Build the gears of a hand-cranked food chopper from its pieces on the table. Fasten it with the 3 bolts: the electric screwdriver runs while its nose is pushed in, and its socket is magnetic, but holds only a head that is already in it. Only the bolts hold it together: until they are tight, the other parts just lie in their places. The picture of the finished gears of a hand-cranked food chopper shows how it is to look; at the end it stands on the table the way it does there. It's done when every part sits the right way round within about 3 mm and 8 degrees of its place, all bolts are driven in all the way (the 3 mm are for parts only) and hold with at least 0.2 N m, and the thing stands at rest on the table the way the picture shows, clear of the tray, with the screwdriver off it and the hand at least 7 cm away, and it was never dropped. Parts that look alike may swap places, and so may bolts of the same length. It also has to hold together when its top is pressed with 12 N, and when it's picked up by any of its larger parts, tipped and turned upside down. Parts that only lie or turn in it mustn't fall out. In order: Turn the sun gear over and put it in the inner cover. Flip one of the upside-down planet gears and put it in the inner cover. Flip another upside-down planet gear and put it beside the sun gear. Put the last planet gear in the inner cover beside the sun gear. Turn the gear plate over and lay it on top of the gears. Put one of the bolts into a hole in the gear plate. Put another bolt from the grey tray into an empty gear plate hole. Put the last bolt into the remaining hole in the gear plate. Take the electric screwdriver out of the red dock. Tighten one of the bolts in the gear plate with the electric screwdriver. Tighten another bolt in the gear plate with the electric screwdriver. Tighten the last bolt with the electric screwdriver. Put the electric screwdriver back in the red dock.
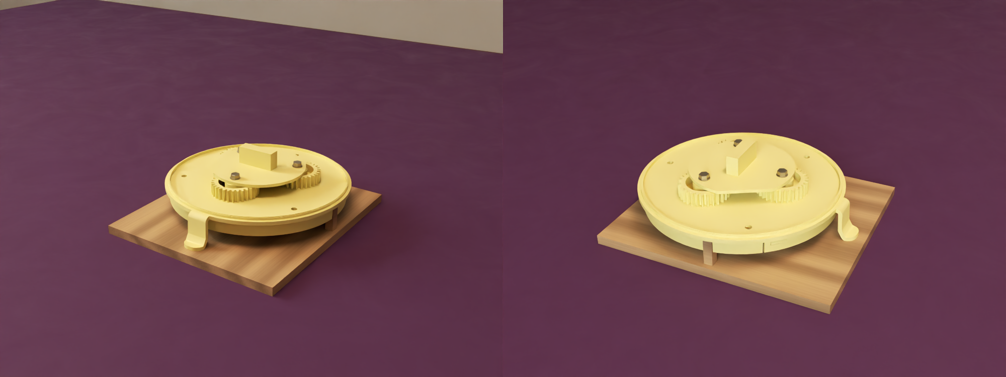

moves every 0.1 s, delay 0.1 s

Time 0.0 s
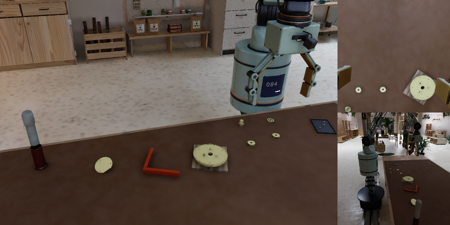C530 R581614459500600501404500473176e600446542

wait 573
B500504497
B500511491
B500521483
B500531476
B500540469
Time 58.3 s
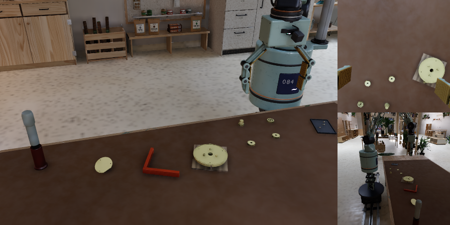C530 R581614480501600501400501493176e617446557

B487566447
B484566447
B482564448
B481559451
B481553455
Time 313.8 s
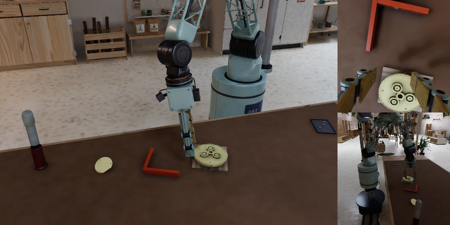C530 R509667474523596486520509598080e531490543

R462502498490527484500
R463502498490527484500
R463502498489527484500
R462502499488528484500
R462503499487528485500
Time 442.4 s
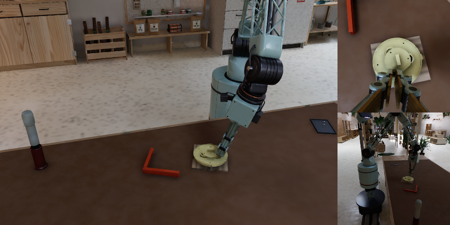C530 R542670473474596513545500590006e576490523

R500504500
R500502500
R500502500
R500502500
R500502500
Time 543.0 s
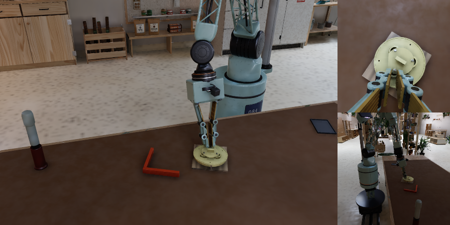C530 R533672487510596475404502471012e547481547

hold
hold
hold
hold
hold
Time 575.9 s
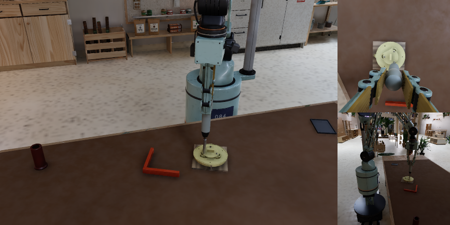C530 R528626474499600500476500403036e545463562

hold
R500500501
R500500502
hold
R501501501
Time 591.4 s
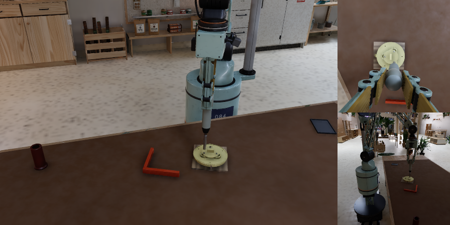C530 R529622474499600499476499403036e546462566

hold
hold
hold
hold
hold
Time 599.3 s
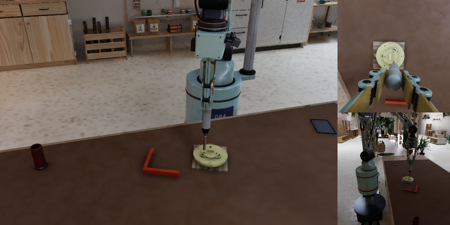C530 R528622474499600499476499403036e546462565

R499505498
R500504499
hold
hold
hold
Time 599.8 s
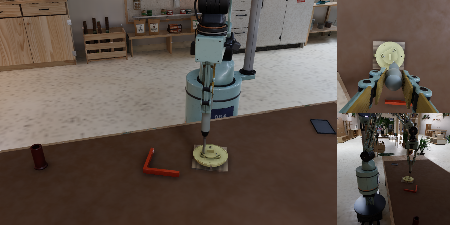C530 R528624473499600500476500403036e546463562

R500499500
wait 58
R500499501500500499500
hold
R500499501
hold
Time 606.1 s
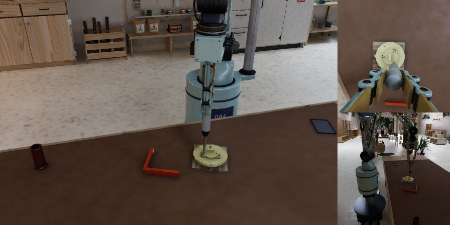C530 R528624474500600500476500403036e545463563

R500499501
hold
hold
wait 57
R500500500
R500501500
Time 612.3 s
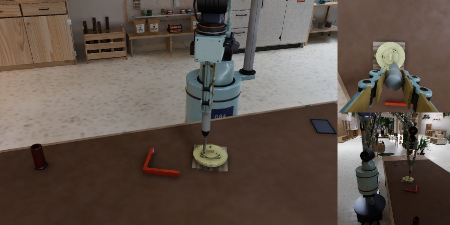C530 R528625474500600500476500403036e545463563

R500502500
R500501500
R500501500
hold
R500500500
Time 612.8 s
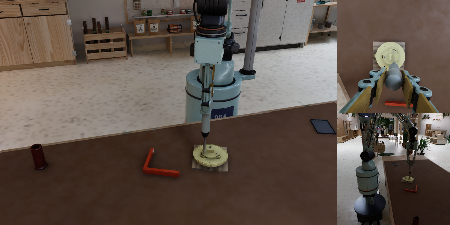C530 R528626474499600500476500403036e545463562

R500500500
hold
R500500501
hold
hold
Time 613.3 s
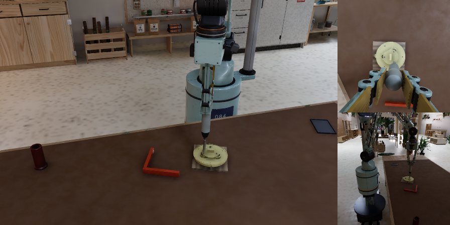C530 R528626474500600500476500403036e545463562

R500500501
R500500502
hold
hold
hold
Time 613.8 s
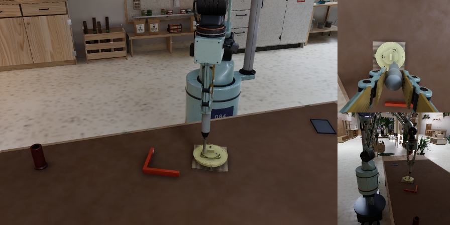C530 R528626475500600499476499403036e545463563

R500501501
R500502501
R500503501
R500504500
R500504500
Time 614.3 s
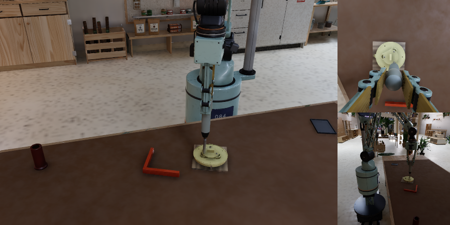C530 R528627475500600499476499403036e545463563

hold
R500503501
R500504500
R500504500
R500504500
hold
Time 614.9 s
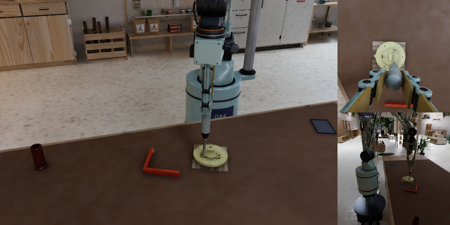C530 R528627475500600499476499403036e545463562

R500505501
hold
hold
R500506500
hold
hold
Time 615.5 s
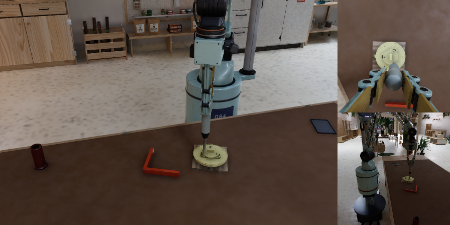C530 R528627475500600499476499403036e545463562

R500507501
hold
hold
R500508500
hold
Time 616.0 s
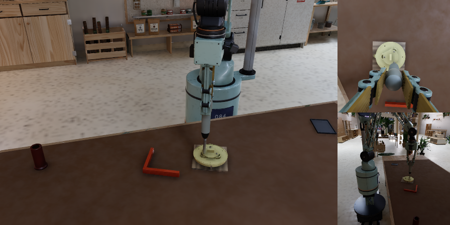C530 R528627475500600499476499403036e545463562

R500499500500500500500
R500499500
hold
hold
hold
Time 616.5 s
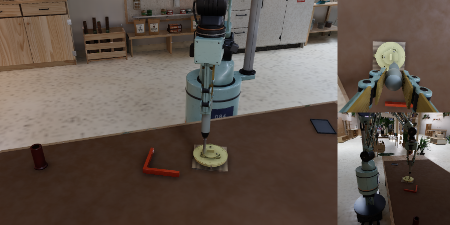C530 R528627475500600499476499403036e545463562

hold
hold
hold
hold
hold
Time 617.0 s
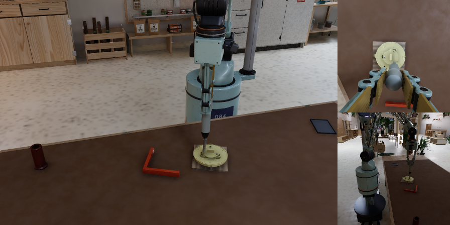C530 R528627475500600499476499403036e545463563

hold
hold
hold
hold
hold
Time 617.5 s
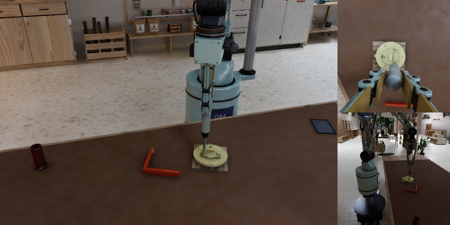C530 R528627475500600499476499403036e545463563

hold
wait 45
R500503499
hold
R500503499
hold
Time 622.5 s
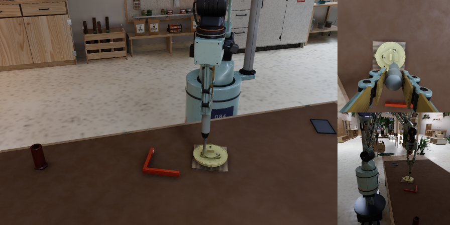C530 R528627475500600499476499403036e545463562

hold
R500502500
hold
hold
hold
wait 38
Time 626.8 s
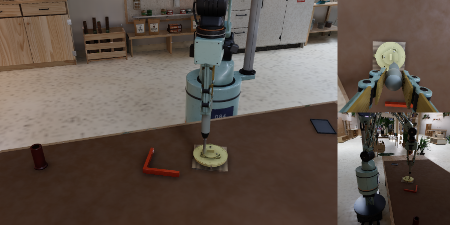C530 R528627475500600499476499403036e545463562

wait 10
R500501499
R500500499
R500498499
R500495500
R500493500
R500491500
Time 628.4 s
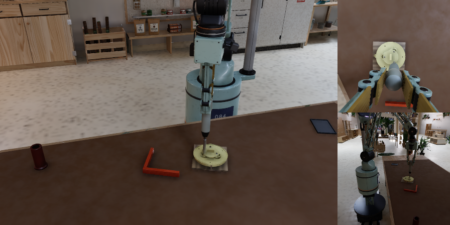C530 R528625475500600499476499403036e545463563

R500490500
R500490500
R499490499
R500490499
R500492500
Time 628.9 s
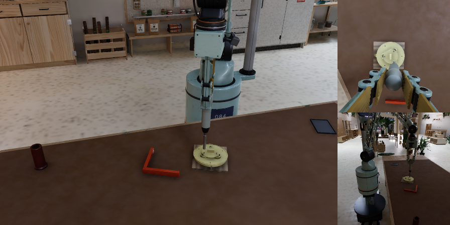C530 R528620474500600499476499403036e546462566

R500494500
R500496500
R500497500
hold
hold
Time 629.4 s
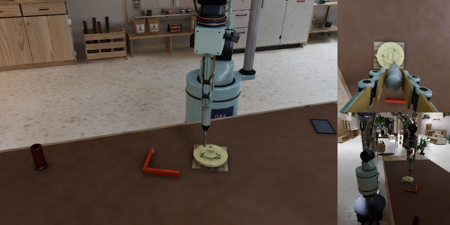C530 R528619474500600499476499403036e546462568

hold
hold
hold
hold
hold
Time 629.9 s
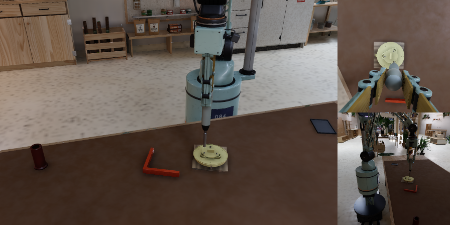C530 R528619474500600499476499403036e546462568

hold
hold
hold
hold
hold
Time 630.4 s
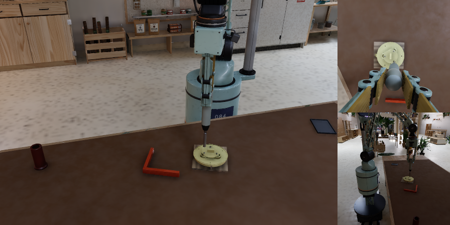C530 R528619474500600499476499403036e546462568

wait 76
R500499500
R500500500
R500501500
R501503499501500500500
R501506498
R500510497
R500510498
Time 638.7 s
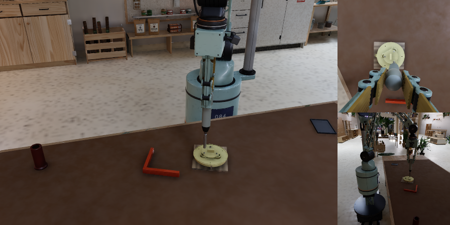C530 R528621474500600500476500403036e546463564

R500507498500500500500
R501503499
R501501500
hold
hold
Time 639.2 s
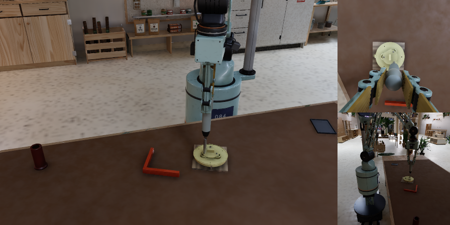C530 R528625473500600500476500403036e545463562

hold
hold
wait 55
R499499500
R499499501
hold
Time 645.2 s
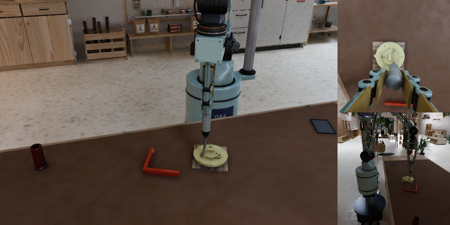C530 R528625473500600500476500403036e545463562

hold
R500499501
hold
hold
hold
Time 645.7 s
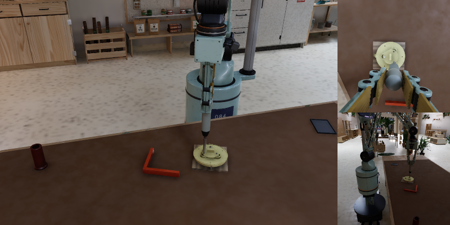C530 R528625474500600500476500403036e545463562

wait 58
R500500500
hold
R500501500
R500501500
R500501500
hold
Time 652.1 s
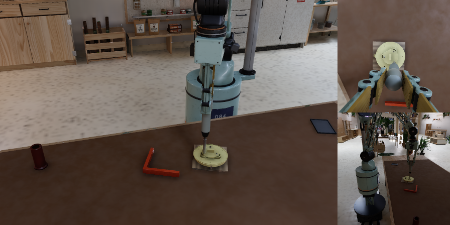C530 R528626474500600500476500403036e545463562

R500500500
hold
R500500501
hold
hold
